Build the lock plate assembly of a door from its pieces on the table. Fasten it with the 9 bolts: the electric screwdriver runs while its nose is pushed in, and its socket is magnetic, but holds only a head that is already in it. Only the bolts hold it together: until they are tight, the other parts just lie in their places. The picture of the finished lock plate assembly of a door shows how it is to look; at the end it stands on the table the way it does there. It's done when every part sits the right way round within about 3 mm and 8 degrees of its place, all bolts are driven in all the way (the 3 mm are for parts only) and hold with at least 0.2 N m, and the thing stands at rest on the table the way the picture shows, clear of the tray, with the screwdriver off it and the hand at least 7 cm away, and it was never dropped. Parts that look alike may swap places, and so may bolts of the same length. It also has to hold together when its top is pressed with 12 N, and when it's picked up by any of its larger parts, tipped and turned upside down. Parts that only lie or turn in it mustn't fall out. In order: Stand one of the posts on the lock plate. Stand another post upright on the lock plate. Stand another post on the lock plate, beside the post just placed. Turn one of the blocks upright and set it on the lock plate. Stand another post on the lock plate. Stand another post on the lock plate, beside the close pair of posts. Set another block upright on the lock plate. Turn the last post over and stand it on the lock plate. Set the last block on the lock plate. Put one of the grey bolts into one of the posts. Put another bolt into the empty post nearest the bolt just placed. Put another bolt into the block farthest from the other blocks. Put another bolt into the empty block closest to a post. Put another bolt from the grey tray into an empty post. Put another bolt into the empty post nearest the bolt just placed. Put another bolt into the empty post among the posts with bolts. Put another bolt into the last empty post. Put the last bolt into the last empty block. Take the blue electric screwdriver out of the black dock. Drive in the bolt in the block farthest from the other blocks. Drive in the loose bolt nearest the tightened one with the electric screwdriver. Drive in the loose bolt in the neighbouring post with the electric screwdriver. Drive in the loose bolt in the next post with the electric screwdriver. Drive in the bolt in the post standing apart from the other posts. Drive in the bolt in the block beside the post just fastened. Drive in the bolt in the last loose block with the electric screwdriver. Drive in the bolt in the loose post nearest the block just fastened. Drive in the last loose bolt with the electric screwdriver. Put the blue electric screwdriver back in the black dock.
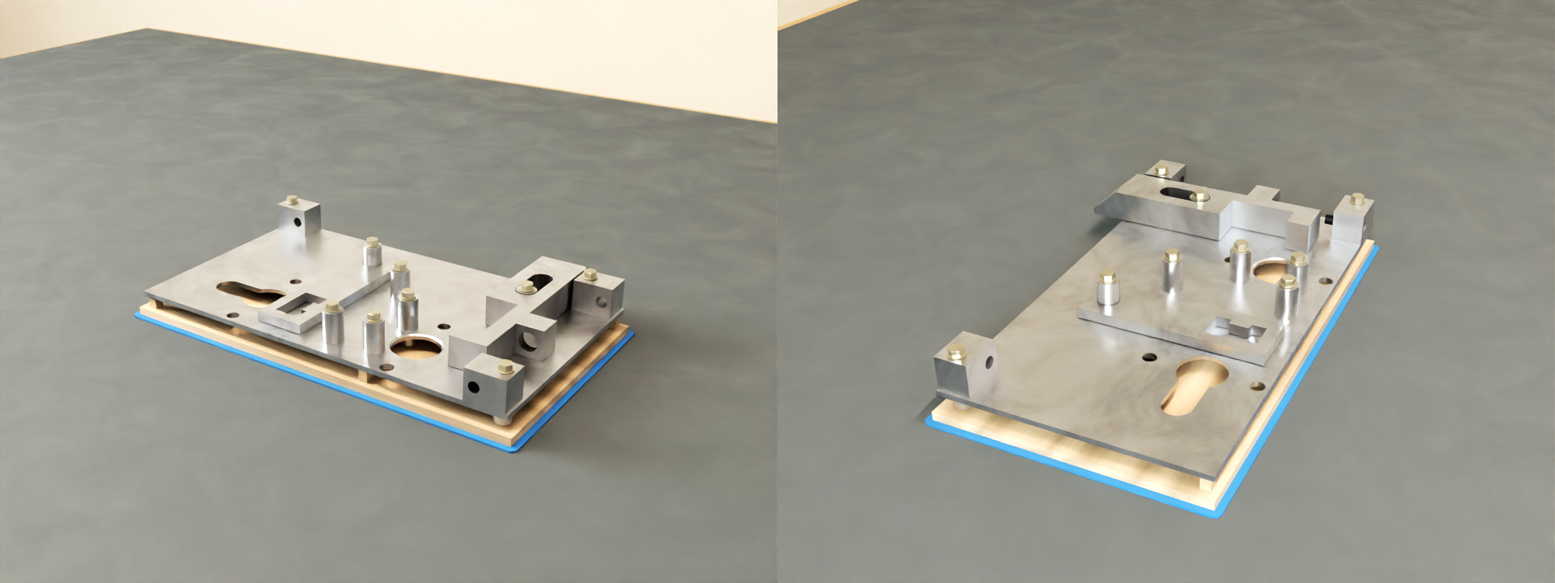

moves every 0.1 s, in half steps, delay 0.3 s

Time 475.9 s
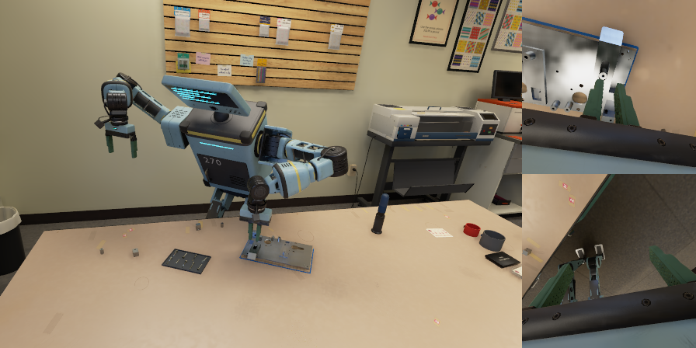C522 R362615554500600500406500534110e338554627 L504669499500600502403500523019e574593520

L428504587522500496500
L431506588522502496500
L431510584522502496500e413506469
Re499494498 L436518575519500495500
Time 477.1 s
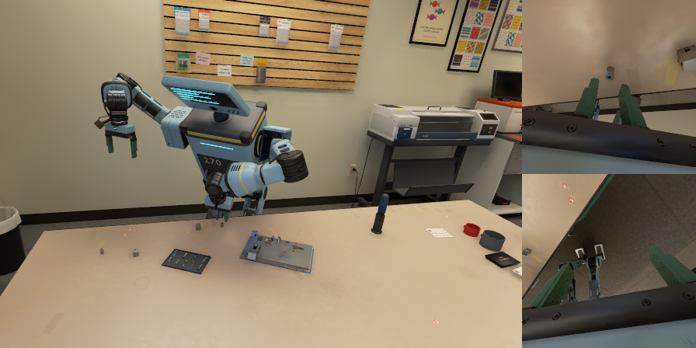C522 R362615554500600500406500534110e338555627 L470676539509593536403500525030e534595503

L500500500
hold
hold
hold
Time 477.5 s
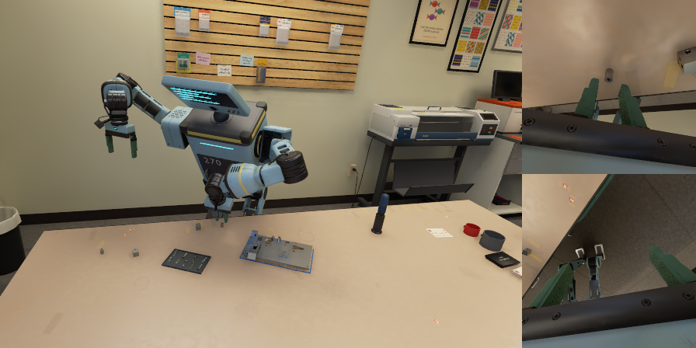C522 R362615554500600500406500534110e338555627 L470677539509593536403500525030e534596503

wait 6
L500502500500500500494
L501506497
L502512495
L500516496
L499514498
L500512500
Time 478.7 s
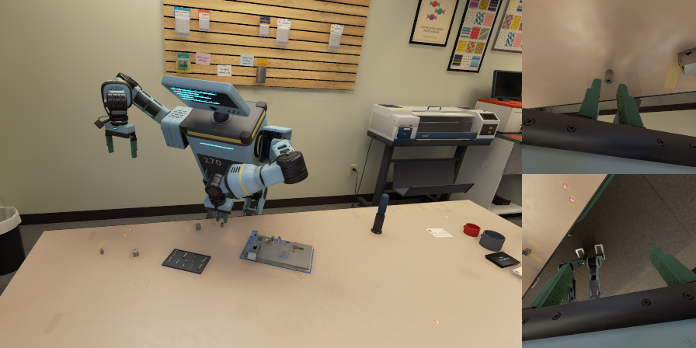C522 R362615554500600500406500535110e338555627 L470678539509593536403500525024e534596503

L500510500
L500508500
L500506500
L502504499
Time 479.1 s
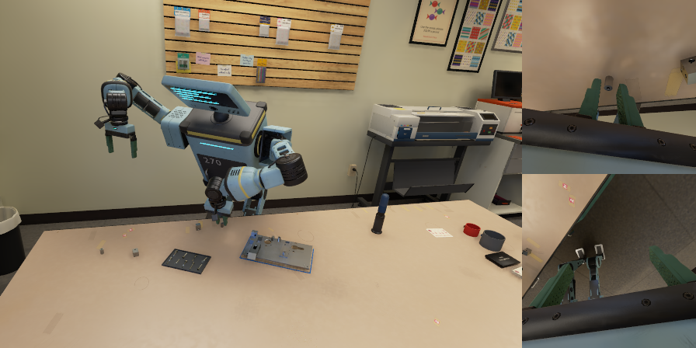C522 R362615554500600500406500534110e338555627 L470680539509593536403500525024e534598503

L502504499
L500502500
hold
L500498500500500500483
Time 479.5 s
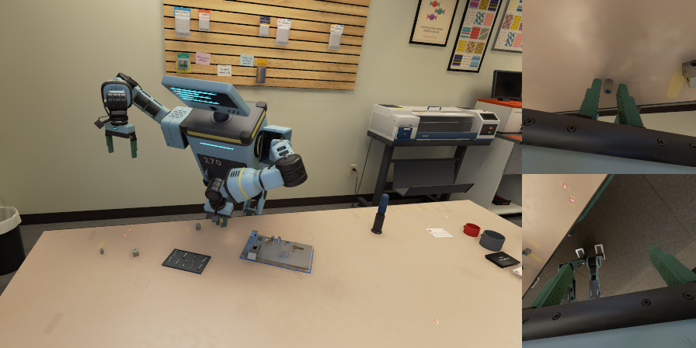C522 R362615554500600500406500534110e338555627 L470682539509593536403500525024e533599503

hold
L500500500
hold
hold
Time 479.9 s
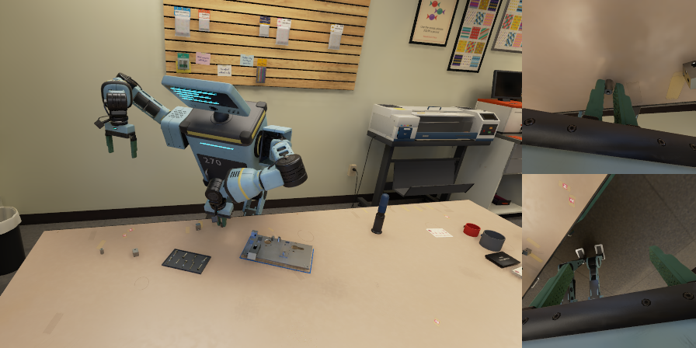C522 R362615554500600500406500534110e338555627 L470682539509593536403500525012e533599503

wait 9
L500492500
L502482499
L507466495
L515454490
L538452477
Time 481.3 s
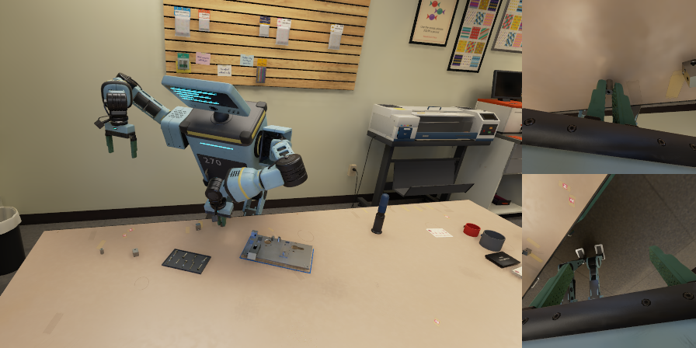C522 R362615554500600500406500534110e338555627 L470681539509593536403500525011e534599503

L561460464
L579472453e589484526
L587482446
L587488442
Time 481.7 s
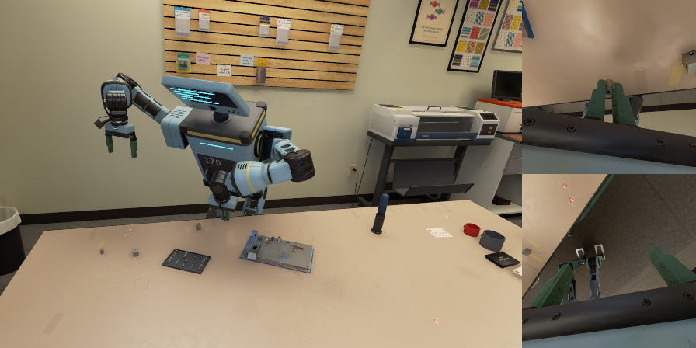C522 R362615554500600500406500535110e338555627 L476671535509593535403500525011e541594505

L588494443
L585496442499498498500e570502538
Re503506501 L583500441
L579508443e549508533
